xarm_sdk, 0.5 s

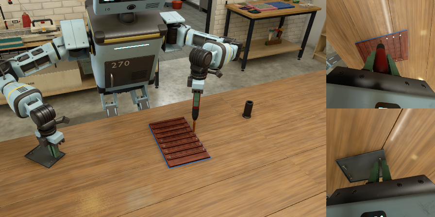R 409 -431 789, 0 0 -100, 75 66 0, 9. L 492 192 967, 0 0 -100, 87 -49 0, 30. Base. Camera 1350 -306 1604, -76 30 -57, 36 93 1
right.set_servo_cartesian([409.1, -431.1, 789.3, 179.9, -0.1, 131.5])
right.set_gripper_position(71)
left.set_servo_cartesian([492.3, 191.7, 967.2, -180.0, 0.1, 60.4])
left.set_gripper_position(235)
base.move(0.0, 0.0, 0.0)

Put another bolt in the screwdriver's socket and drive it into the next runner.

right.set_servo_cartesian([409.0, -431.1, 789.3, 179.9, -0.1, 131.5])
right.set_gripper_position(74)
left.set_servo_cartesian([491.9, 192.1, 963.5, -180.0, 0.1, 60.4])
left.set_gripper_position(2)
base.move(-0.1, 0.1, 0.0)
